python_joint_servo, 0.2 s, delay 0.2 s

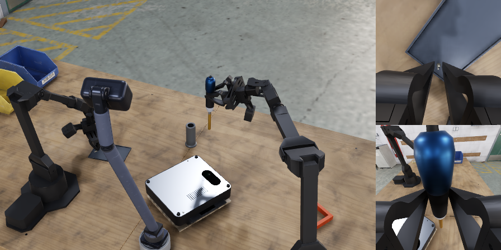R joints 36 19 67 66 63 105, 410 -14 346, -8 94 -33, 100 9 0, 29. L joints 8 -5 138 0 47 147, 311 433 24, 0 0 -100, -66 -75 0, 12. Camera -810 -521 1282, 70 34 -63, 42 -91 -2
right.servo_j([0.625, 0.330, 1.171, 1.145, 1.095, 1.839])
right.gripper.move(0.029)
left.servo_j([0.147, -0.086, 2.406, 0.000, 0.820, 2.563])
left.gripper.move(0.012)

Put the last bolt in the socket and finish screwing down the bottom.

right.gripper.move(0.024)
left.servo_j([0.141, -0.065, 2.422, 0.004, 0.782, 2.529])
